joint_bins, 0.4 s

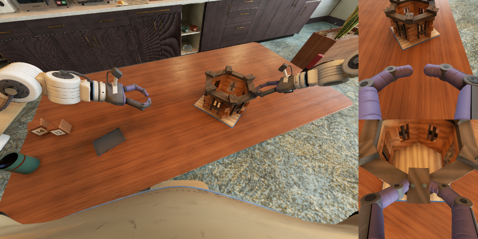R joints 76 56 -70 62 -61 21 137, 550 -382 187, 45 54 -71, 77 -64 0, 21, tips 0 -18 145, 0 19 145. L joints 50 49 -36 121 -60 -4 168, 422 111 269, 36 -79 -50, -91 -41 0, 15, tips 0 16 130, 0 -15 130. Torso joints 497. Base. Head 0 55. Camera 94 -1 595, 57 0 -82, 0 -100 0

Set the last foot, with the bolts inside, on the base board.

126 127 128 126 130 128 127 11 128 128 128 128 128 128 128 128 128 128 128 128 128 30 128 128 128 128 128 128 128 128 128 128 128 128
